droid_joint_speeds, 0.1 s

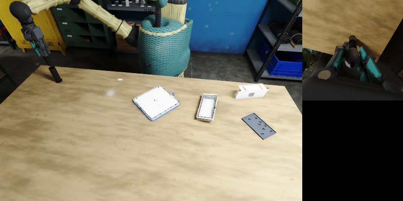R joints 149 45 41 86 -53 -94 0, 737 -402 228, 0 0 -100, 42 -91 0, 33. Torso joints 301. Base. Camera 1134 634 750, -57 -37 -73, -54 84 -1

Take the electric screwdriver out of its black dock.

[0.10, -0.18, 0.02, -0.33, 0.15, -0.25, -0.14, 1.00, -0.001, 0.000, 0.000, 0.00]
